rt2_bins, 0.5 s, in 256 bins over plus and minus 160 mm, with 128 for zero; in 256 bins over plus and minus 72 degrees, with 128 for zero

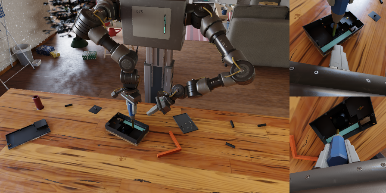R 470 -13 168, 0 0 -100, -53 -85 0, 34. L 414 67 111, 33 -71 -62, -91 -42 0, 0. Base. Camera 1221 291 892, -75 -23 -62, -28 96 -2

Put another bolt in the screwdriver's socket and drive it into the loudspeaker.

0 128 128 121 128 128 128 255 128 128 128 128 128 128 255 128 128 128
